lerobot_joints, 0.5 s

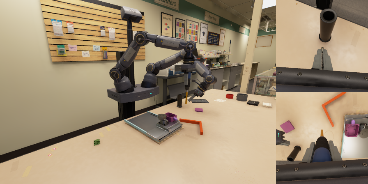R joints -34 55 -7 59 -12 76 28, 546 50 1016, 0 0 -100, 10 -100 0, 32. L joints 14 61 5 69 -13 84 21, 462 240 837, -57 -24 -79, -35 94 -3, 2. Torso joints 530. Base. Camera 990 -696 1163, -78 58 -24, 61 79 -4
{"right_j1.pos": -34.2, "right_j2.pos": 55.5, "right_j3.pos": -6.7, "right_j4.pos": 58.8, "right_j5.pos": -12.2, "right_j6.pos": 76.3, "right_j7.pos": 28.3, "right_grip.pos": 29, "left_j1.pos": 14.4, "left_j2.pos": 60.7, "left_j3.pos": 5.1, "left_j4.pos": 68.7, "left_j5.pos": -13.3, "left_j6.pos": 84.5, "left_j7.pos": 20.8, "left_grip.pos": 2, "t1.pos": 530.1, "forward.pos": 0.0, "left.pos": 0.0, "turn_left.pos": 0.0}

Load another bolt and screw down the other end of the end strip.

{"right_j1.pos": -39.5, "right_j2.pos": 58.6, "right_j3.pos": -5.9, "right_j4.pos": 56.4, "right_j5.pos": -11.3, "right_j6.pos": 77.2, "right_j7.pos": 34.0, "right_grip.pos": 20, "left_j1.pos": 18.8, "left_j2.pos": 70.6, "left_j3.pos": 8.5, "left_j4.pos": 55.9, "left_j5.pos": 5.8, "left_j6.pos": 93.9, "left_j7.pos": 36.2, "left_grip.pos": 0, "t1.pos": 530.2, "forward.pos": 0.0, "left.pos": 0.0, "turn_left.pos": 0.0}
